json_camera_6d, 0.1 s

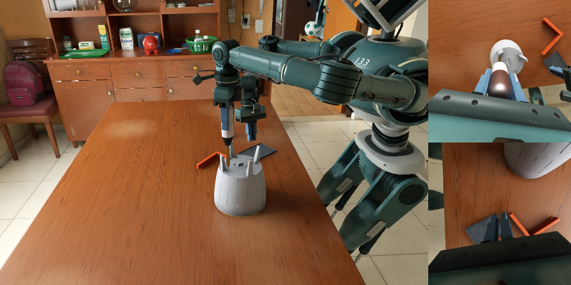R 146 -19 1236, 9 95 31, -91 21 -36, 7. L 41 -58 943, 4 88 48, 35 -46 82, 36. Base. Camera 716, -3 -88 -48
{"right": {"position": [0.146, -0.019, 1.236], "rotation": [0.408, 0.247, -0.879, -0.908, 0.205, -0.364], "gripper": 0.007}, "left": {"position": [0.041, -0.058, 0.943], "rotation": [-0.937, -0.135, 0.322, 0.347, -0.463, 0.815], "gripper": 0.036}, "base": [0.000, 0.000, 0.000]}

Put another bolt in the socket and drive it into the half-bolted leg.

{"right": {"position": [0.147, -0.020, 1.263], "rotation": [0.580, 0.369, -0.727, -0.815, 0.283, -0.506], "gripper": 0.009}, "left": {"position": [0.041, -0.055, 0.945], "rotation": [-0.937, -0.136, 0.320, 0.346, -0.463, 0.816], "gripper": 0.000}, "base": [0.000, 0.000, 0.000]}
